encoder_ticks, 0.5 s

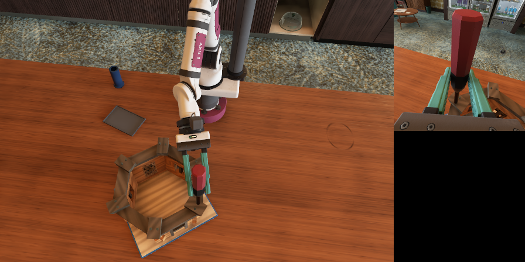R joints 7 4 132 125 32 25, 479 25 303, 88 24 -42, 26 -97 0, 30. Camera 707 46 936, -53 -6 -85, -12 99 0
2126,2097,3550,3473,2412,2338,30

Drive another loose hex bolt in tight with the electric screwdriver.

2126,2102,3552,3478,2416,2328,0
